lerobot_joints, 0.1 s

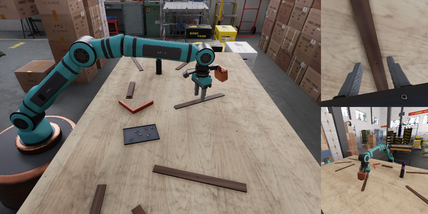R joints 10 44 52 0 84 -26, 1043 -174 36, 1 0 -100, -28 96 0, 46. Base. Camera 731 -994 572, 10 81 -58, 99 -13 -1
{"j1.pos": 10.1, "j2.pos": 43.7, "j3.pos": 52.3, "j4.pos": 0.1, "j5.pos": 83.7, "j6.pos": -26.2, "grip.pos": 42, "forward.pos": 0.0, "left.pos": 0.0, "turn_left.pos": 0.0}

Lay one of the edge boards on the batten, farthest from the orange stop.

{"j1.pos": 10.1, "j2.pos": 43.6, "j3.pos": 52.6, "j4.pos": 0.0, "j5.pos": 83.2, "j6.pos": -26.3, "grip.pos": 42, "forward.pos": 0.0, "left.pos": 0.0, "turn_left.pos": 0.0}
